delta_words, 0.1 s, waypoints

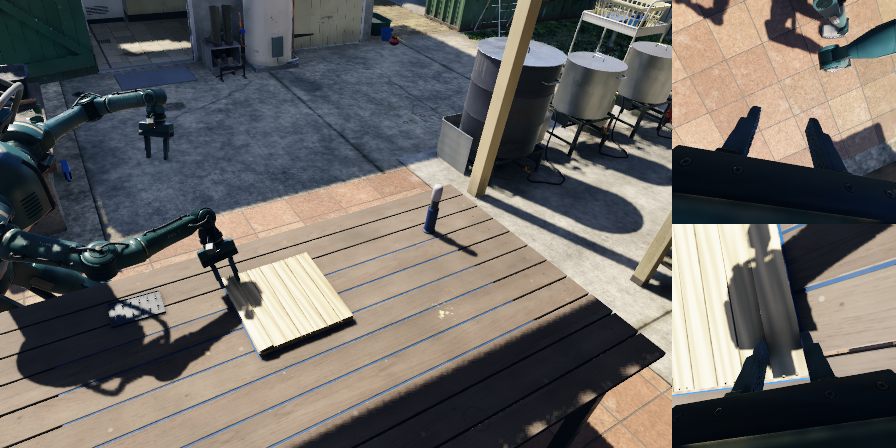R -262 1067 1072, 38 85 -37, -86 17 -48, 39. L -598 931 1563, -3 96 -29, -99 0 12, 54. Base. Camera 1104, 4 61 79, 100 -6 0

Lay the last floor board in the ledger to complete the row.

R down 4 tipaway 0 close 11 L left 1 up 1 away 1 ccw 1 B500500500
